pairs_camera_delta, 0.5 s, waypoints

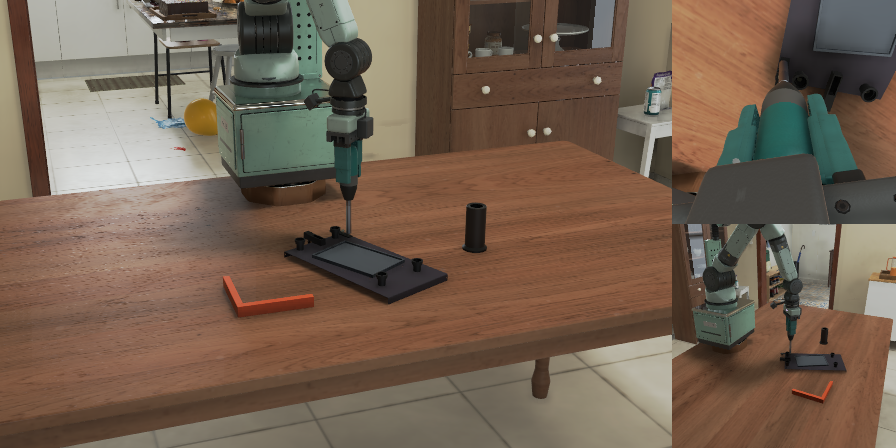R 24 -99 1802, 0 94 35, -44 32 -84, 37. Camera 685, -1 -94 -35

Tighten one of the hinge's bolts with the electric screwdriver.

position x=-1 y=+5 z=+3 grip=-37
